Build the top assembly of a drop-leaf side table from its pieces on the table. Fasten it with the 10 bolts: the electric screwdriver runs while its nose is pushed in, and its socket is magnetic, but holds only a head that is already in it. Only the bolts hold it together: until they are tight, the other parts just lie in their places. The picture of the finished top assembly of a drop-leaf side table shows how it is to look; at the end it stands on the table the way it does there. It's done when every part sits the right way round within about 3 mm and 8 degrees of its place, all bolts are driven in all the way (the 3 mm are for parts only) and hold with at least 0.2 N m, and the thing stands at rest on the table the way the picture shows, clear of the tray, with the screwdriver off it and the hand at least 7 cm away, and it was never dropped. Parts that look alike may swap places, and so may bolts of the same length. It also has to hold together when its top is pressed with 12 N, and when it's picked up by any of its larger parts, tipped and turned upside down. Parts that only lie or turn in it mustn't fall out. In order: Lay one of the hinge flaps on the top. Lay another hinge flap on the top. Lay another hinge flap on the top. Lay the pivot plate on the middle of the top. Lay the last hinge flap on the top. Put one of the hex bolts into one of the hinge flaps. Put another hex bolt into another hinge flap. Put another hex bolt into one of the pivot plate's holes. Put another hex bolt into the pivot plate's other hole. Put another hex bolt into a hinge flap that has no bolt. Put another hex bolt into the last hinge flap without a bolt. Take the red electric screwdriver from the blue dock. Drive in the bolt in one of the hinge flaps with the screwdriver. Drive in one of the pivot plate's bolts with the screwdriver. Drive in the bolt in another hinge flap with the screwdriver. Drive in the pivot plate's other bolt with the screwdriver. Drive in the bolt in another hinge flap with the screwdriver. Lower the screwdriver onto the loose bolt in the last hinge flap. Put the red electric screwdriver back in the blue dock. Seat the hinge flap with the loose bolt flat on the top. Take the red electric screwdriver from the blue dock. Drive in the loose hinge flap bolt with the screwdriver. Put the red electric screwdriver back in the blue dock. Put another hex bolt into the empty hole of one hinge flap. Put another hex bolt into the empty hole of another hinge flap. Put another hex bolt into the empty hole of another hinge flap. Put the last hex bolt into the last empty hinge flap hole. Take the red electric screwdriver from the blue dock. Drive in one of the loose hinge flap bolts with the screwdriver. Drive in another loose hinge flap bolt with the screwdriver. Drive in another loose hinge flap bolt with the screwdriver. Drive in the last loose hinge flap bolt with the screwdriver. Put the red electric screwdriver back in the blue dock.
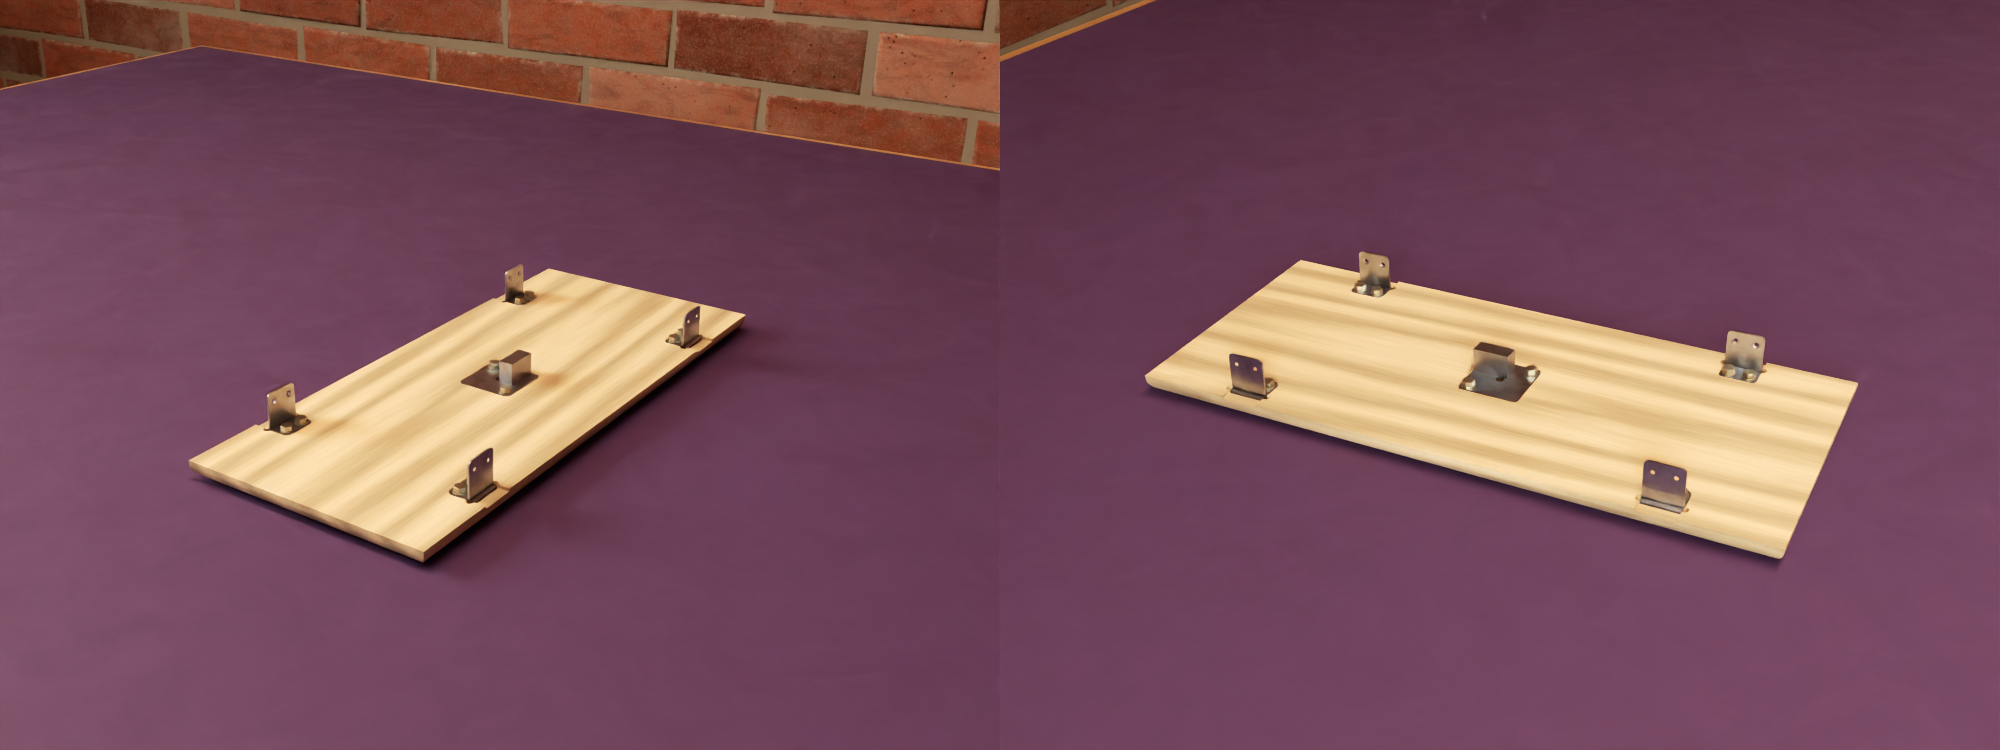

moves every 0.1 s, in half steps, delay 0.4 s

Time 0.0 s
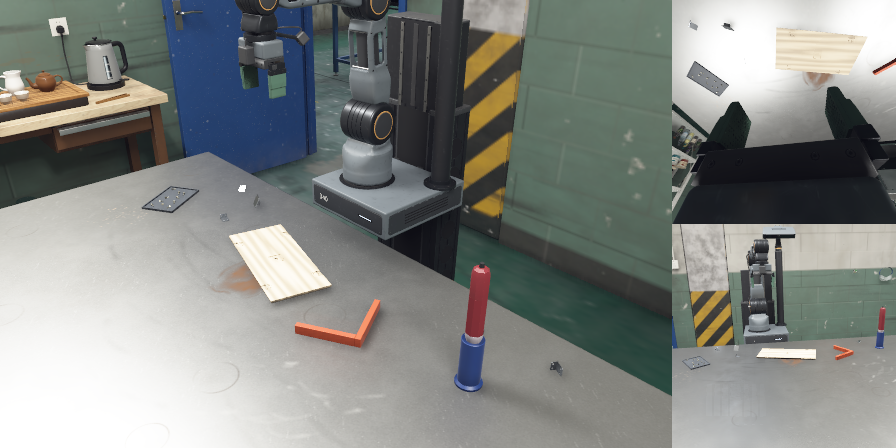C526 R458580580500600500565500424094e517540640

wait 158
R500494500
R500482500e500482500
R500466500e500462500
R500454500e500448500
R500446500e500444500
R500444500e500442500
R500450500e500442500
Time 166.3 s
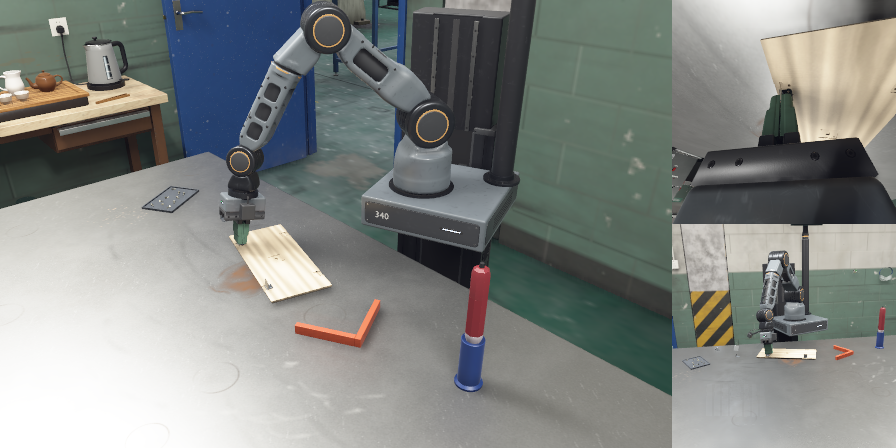C526 R440665560488598483589519542000e493546577

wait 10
R502502501
R502502504
R503502505
R501502506
R498502506
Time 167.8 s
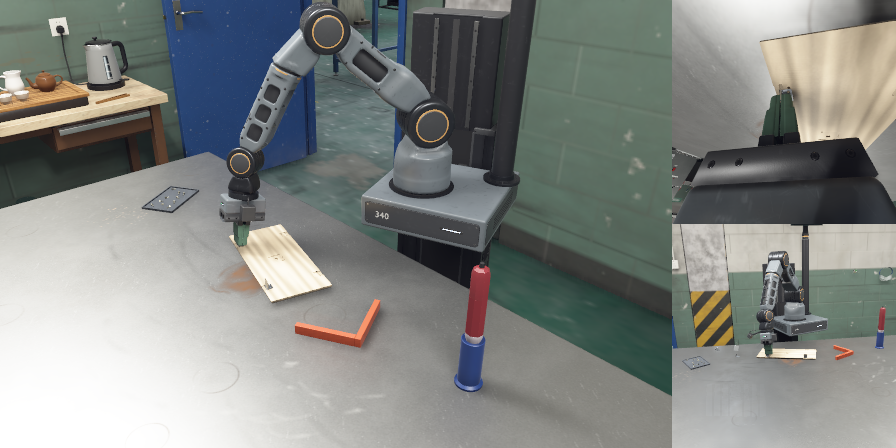C526 R440665560487598483589519542000e493546577

R499502507
R499504504505500497500
R500504503511500493500
R500506500514500493500
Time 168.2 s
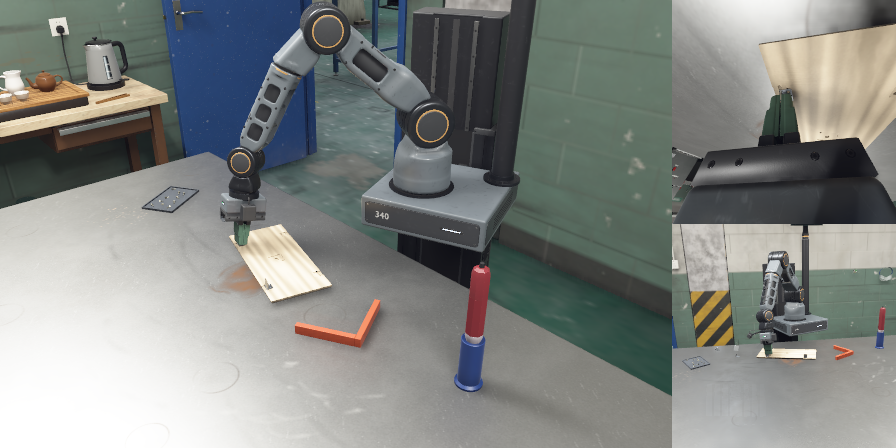C526 R440665561487598483589519542000e493546578

R502506501515502491500
R500506503515502491500
R500506503512500492500
R502506504508500494500
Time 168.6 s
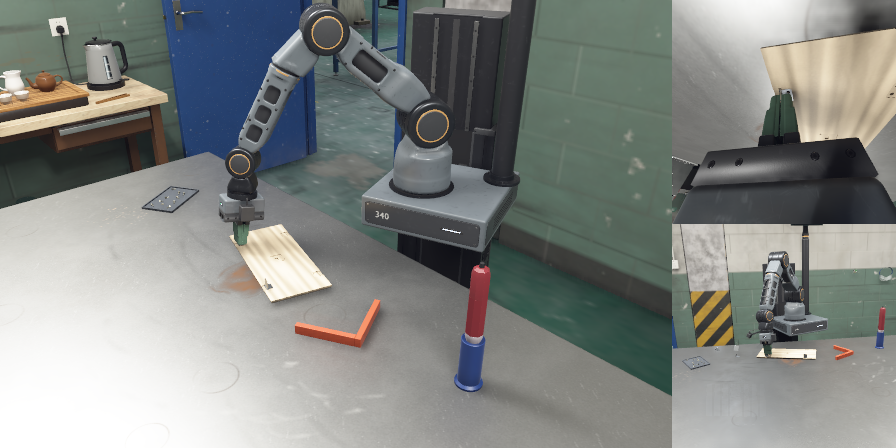C526 R440665561490599488589514543000e493546577

R502504504507500495514
R502504504503500497511
hold
hold
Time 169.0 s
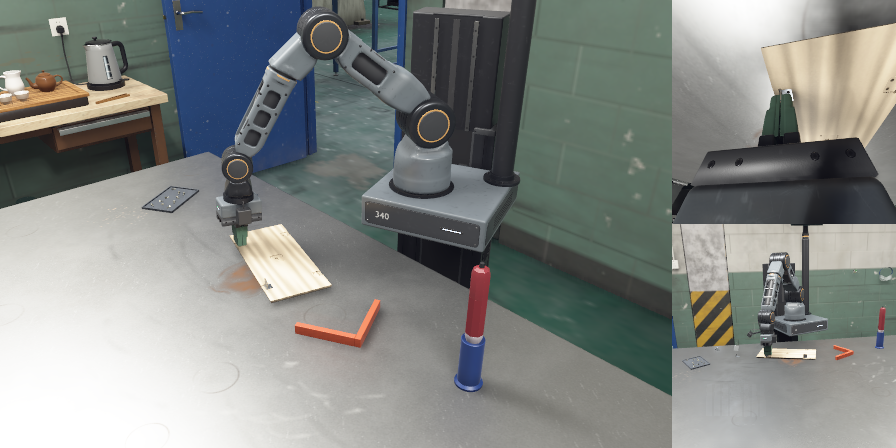C526 R440666561496600497590505543000e492548574

hold
hold
hold
hold
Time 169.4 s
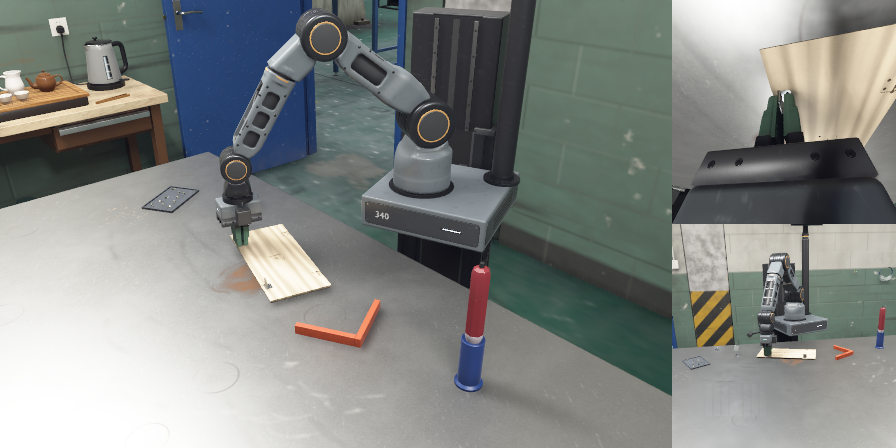C526 R440667562498600499590503543010e491549574

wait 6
R500498500
R502492501
R502482501501500498500
R502472501501500496500
R505468494501500496500
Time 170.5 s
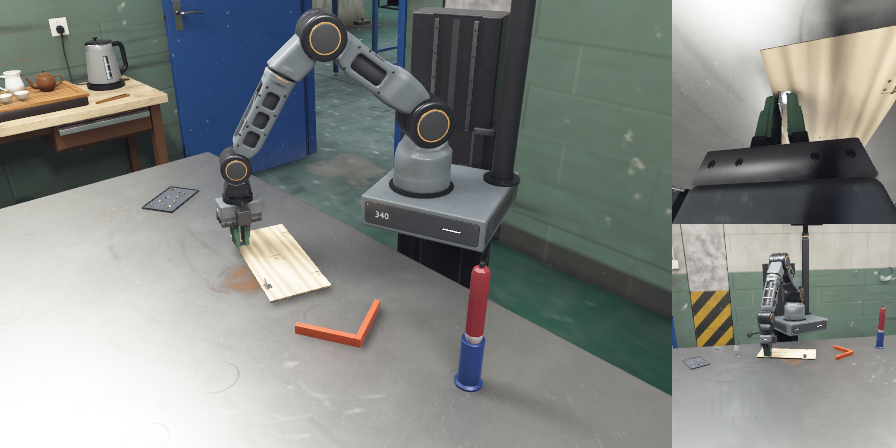C526 R440666562497600499590503543011e491549574

R508468484501500496500
R511476478
R508486481
R505494488
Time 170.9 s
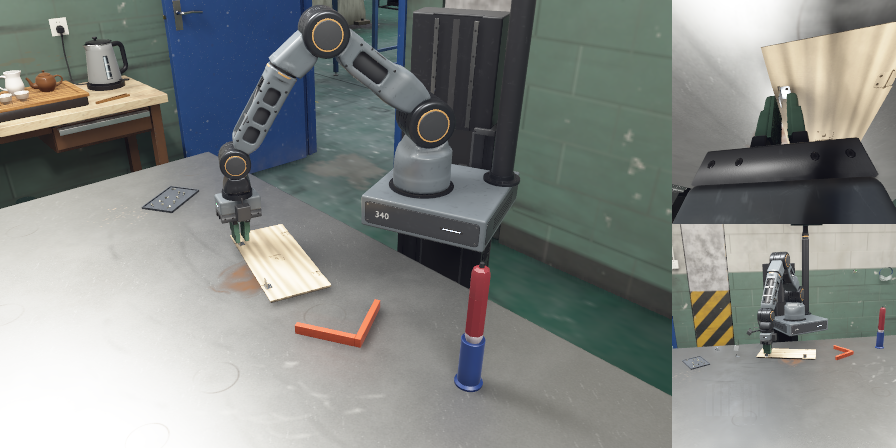C526 R440662562499600499590501543011e494546574

R502498494
hold
hold
hold
